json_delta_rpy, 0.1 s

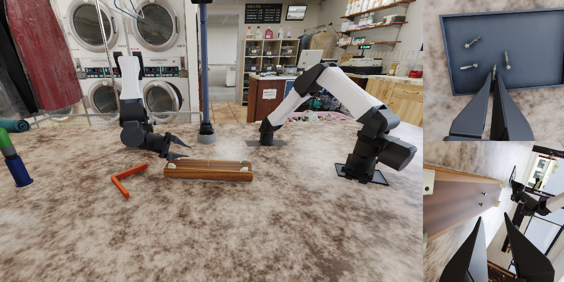R 321 -73 860, -7 93 -37, -42 31 85, 28. L 370 529 777, -23 20 -95, 66 75 0, 8. Camera 922 -11 1167, -91 4 -41, 5 100 -1

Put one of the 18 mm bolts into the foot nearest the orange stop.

{"right": {"rotation": {"roll": 0.0, "pitch": 0.1, "yaw": 0.0}}, "left": {"position": {"x": -0.2, "y": 0.3, "z": 0.0}, "grip": 0.04}}
